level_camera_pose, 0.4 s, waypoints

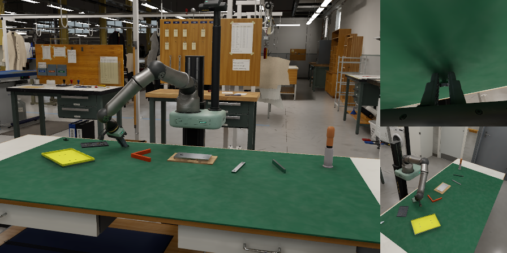R -363 513 2034, 36 81 46, -79 0 61, 14. Base. Camera 532, 0 20 98, 100 -1 0
R409628759536581546421500561014 B500500500

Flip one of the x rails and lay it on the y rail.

R409629758519595524421500561012
